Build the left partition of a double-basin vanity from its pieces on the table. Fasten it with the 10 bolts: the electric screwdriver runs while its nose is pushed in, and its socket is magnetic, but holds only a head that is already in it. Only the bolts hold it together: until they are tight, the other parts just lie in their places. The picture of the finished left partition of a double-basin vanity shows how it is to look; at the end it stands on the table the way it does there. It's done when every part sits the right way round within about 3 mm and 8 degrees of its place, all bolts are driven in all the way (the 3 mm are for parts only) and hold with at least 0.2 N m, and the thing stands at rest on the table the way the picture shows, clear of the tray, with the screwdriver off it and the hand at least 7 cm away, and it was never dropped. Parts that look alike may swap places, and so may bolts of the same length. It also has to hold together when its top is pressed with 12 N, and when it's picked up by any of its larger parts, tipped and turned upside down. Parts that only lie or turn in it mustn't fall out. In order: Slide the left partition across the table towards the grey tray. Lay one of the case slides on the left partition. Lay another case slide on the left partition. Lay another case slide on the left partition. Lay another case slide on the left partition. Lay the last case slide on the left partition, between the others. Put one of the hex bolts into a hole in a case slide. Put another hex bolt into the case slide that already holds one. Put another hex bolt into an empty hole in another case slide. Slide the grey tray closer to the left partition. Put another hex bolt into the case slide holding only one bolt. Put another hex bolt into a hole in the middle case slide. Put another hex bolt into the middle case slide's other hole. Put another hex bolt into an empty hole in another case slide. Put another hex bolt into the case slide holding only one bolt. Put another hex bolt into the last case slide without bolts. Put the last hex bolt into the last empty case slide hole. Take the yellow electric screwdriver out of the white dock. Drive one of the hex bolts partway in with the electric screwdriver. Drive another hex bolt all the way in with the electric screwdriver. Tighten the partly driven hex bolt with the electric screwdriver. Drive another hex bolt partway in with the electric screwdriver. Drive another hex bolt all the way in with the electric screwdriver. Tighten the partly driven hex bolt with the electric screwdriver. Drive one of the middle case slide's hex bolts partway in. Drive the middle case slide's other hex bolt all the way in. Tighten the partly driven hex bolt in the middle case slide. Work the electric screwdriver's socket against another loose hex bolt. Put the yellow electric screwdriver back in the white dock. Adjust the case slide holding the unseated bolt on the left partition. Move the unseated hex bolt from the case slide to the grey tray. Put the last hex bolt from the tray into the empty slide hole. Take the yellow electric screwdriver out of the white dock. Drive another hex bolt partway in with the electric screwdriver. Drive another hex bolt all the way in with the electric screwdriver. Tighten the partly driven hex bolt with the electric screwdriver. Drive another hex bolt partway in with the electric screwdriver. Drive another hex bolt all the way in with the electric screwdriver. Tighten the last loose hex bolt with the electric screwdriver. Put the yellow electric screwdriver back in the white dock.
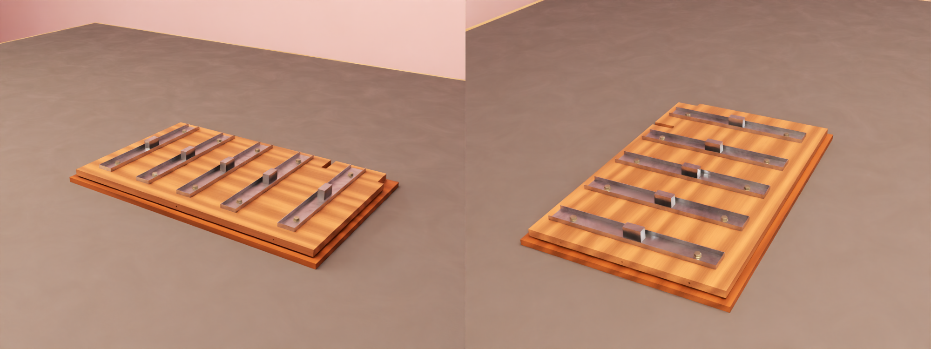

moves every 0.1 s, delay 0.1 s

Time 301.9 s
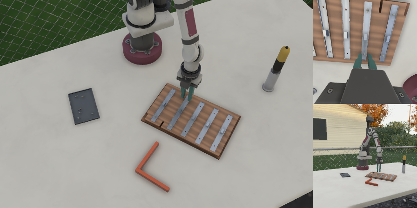C556 R527758432498600503413497550017

R460498486511500504500
R454499485513501503500
R451499486514501502500
R449499488515501501500
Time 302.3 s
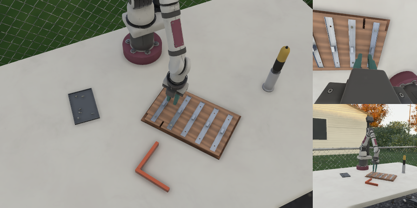C556 R510757425495598520414485549017

R449500489514503499500
R449500490513504497500
R449501491513504495500
R450503492512505493500
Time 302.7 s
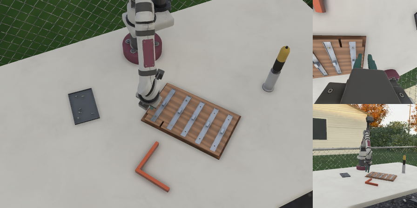C556 R491757421499592538415479549017

R451504496510506492500
R451504500509507490500
R451504501508508489500
R451505501506509488500
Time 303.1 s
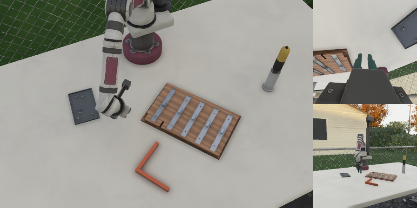C556 R470758419516584552417482553017

R453506502504510488500
R456507504502511488500
R462507504501510489500
R470508502500507492500
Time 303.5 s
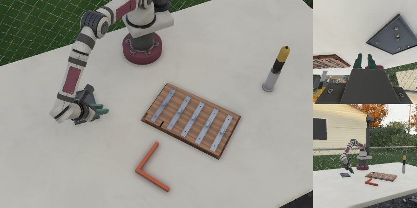C556 R450760420539575554424494565017

R480508500499504495500
R490508499500502498500
R496507499
R499505499
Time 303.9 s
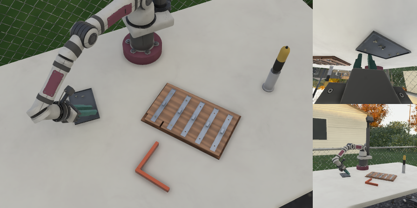C556 R441763420550571550429500570017

R499502499
hold
hold
hold
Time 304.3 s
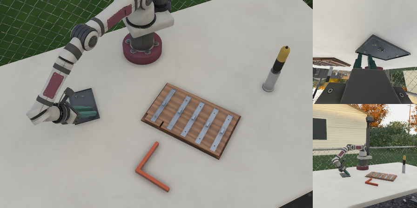C556 R440764420549571550429500570017

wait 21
R500501500500503500493
R500503499500508500500
R500504499499510500500
R500503499499510500504
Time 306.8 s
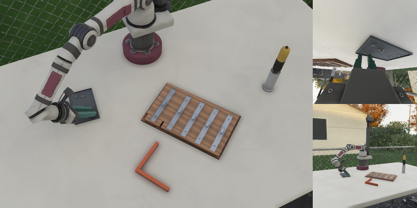C556 R440765420554571545436500576010

R500502498500507500500
R500502499
R500502500500501500500
hold
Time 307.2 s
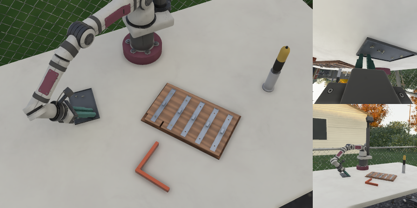C556 R440766419557571542441500581011

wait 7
R500501500
hold
R500500500500500500497
hold
hold
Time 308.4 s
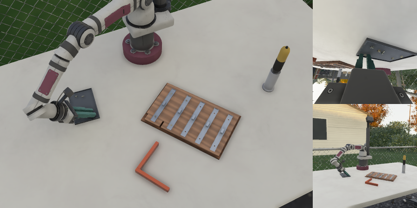C556 R440766419557571542441500581011

hold
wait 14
R500498500
R500496500
R500493500
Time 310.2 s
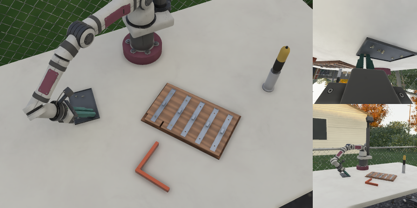C556 R440766419557571542441500581007

R503491499499500500500
R508489497498499501500
R516488492496498503500
R526488488494497505500
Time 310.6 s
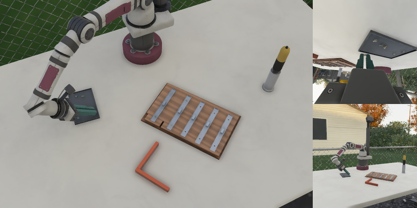C556 R444761418554574540440502580007

R535488485492496506500
R541489483490495507500
R545490482490495507500
R546491481490495507500
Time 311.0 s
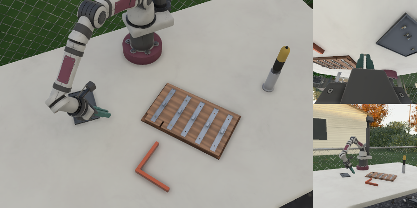C556 R461757411544584533434505575007

R547493482490494508500
R547495484490494508500
R547497485490494508500
R547500486490494508500
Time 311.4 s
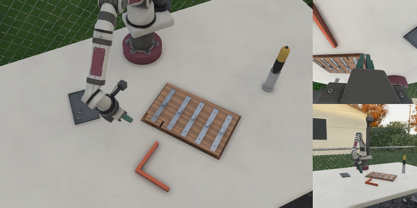C556 R479754404531592524427507568007

R548502488491494508500
R548503490491494508500
R549504491491494508500
R550504492491494508500
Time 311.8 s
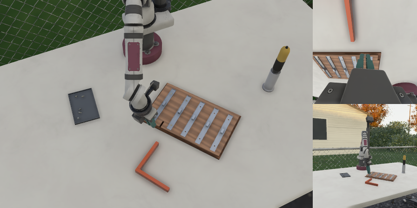C556 R502756399515598512420505559007

R549505494492494508500
R546508496493494508500
R539510497494495506500
R529508498495496504500
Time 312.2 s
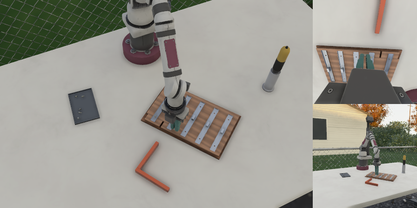C556 R520758398504600504415501552007

R518506498497497503500
R509505498
R503503499
R501502499
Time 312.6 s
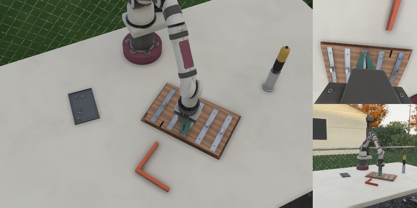C556 R526761397500600500413499550007

hold
hold
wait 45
R500501501
R501502503
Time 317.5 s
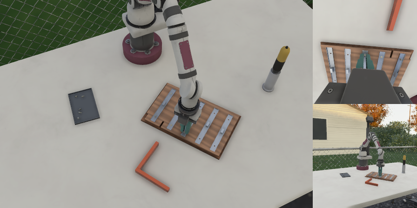C556 R526761397500600500413500550007

R502502503
R502503502
R501503502
hold
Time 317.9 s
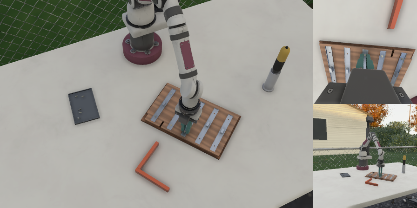C556 R527762398500600500413500550007

R500501501
hold
R500501501
hold
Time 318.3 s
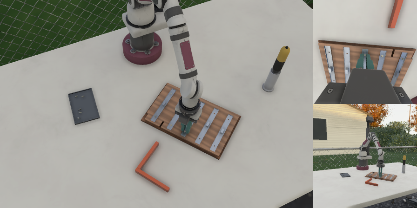C556 R527763399500600500413500550007

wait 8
R500501500
hold
R500501500
hold
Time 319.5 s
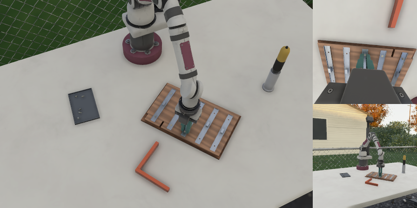C556 R527763399500600500413500550007

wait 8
R500500499500500500504
hold
R500500500
hold
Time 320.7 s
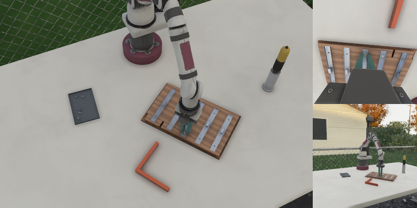C556 R527763398500600500413500550011

hold
hold
hold
hold
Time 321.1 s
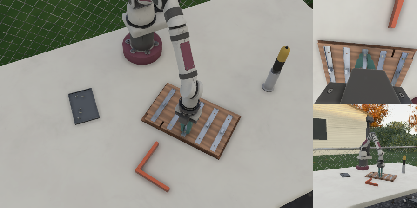C556 R527763398500600500413500550011

hold
hold
hold
hold
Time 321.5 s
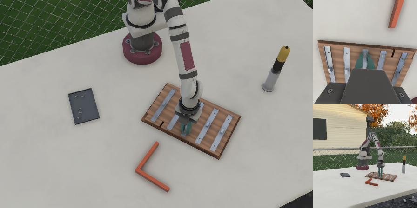C556 R527763398500600500413500550011

hold
hold
hold
hold
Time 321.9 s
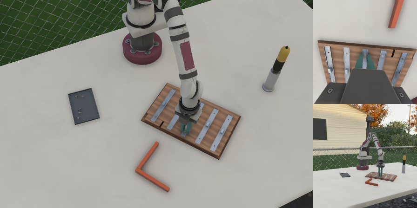C556 R527763398500600500413500550011

hold
hold
hold
hold
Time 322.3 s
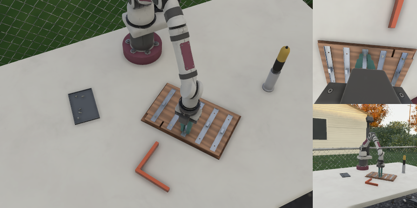C556 R527763398500600500413500550011

hold
hold
hold
hold
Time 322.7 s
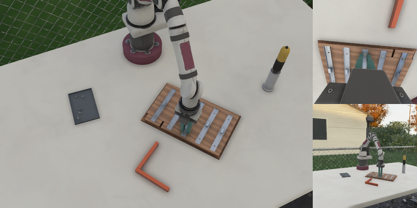C556 R527763398500600500413500550011

hold
hold
hold
hold
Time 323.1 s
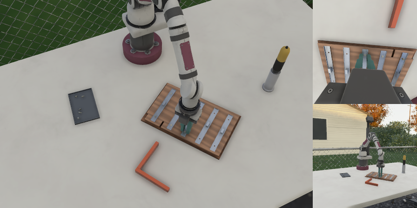C556 R527763398500600500413500550011

hold
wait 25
R500499500
R500497500
R500494501
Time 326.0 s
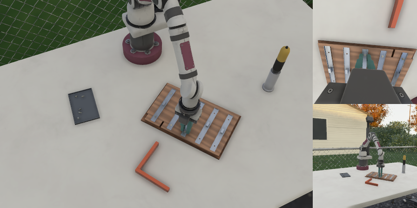C556 R527763398500600500413500550011

R500492501500500500506
R494491500501501500500
R486491499503503500500
R475492498506505501500
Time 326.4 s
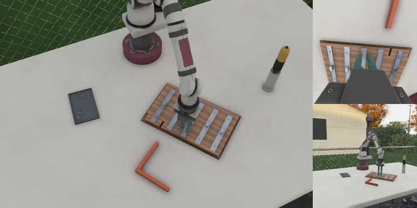C556 R524759398500600502414499551017

R465493498509507501500
R456497499511508500500
R451500499511509499500
R450501501511510498500
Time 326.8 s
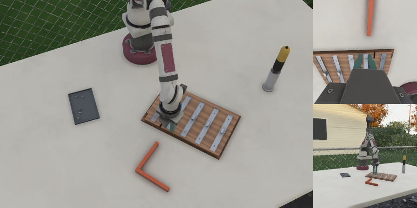C556 R506757398502599517421491560017

R450500503511511497500
R448500505511511495500
R447501507510511494500
R448502508509511493500
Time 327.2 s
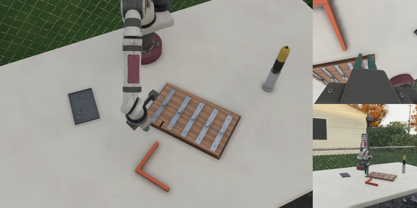C556 R487757399512595529429487570017

R448502508508511493500
R449502509507511492500
R451502511506512491500
R453503512504512490500
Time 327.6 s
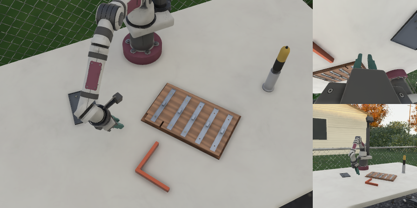C556 R465758403529588536441487579017

R454504511503512489500
R454504512502513489500
R455504513501514489500
R458505514500514490500
